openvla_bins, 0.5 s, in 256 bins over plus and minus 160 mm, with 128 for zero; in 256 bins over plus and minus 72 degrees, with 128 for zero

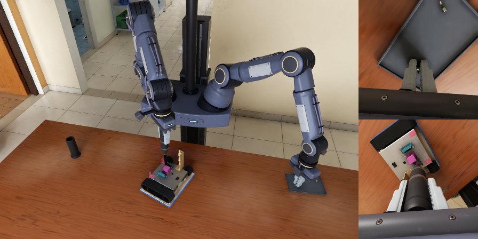R -59 73 1014, 2 78 62, -51 -53 68, 32. L 505 268 1095, 1 78 63, 42 57 -71, 6. Base. Camera 915, -1 -78 -62

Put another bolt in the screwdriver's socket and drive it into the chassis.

128 128 128 128 128 128 0 128 128 128 128 128 128 1 128 128 128
